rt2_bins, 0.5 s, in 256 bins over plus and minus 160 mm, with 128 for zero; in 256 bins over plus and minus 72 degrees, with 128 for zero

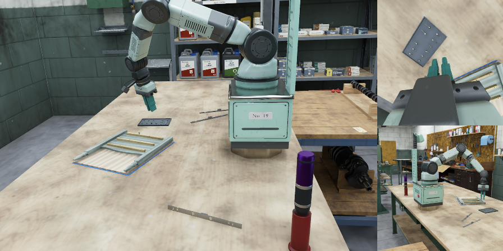R 448 -227 858, -17 -20 -97, -77 63 0, 12. Camera 81 1213 1284, 13 -93 -33, -99 -12 -5

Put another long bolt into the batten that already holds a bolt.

0 113 66 114 118 137 169 222
